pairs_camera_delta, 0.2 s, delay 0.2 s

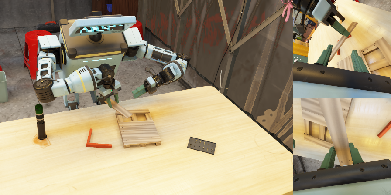R -182 30 1761, 11 77 63, -74 49 -46, 38. L -63 -18 1766, -85 52 -12, 7 33 94, 52. Base. Camera 1150, 9 -84 -54

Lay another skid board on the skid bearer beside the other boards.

R: position x=+51 y=+44 z=+58 rotation rx=-6.9 ry=-39.1 rz=-15.2 grip=-10 | L: position x=+74 y=+19 z=+65 rotation rx=+12.8 ry=+15.4 rz=-22.1 | base forward=+0 left=+0 turn_left=+0.0
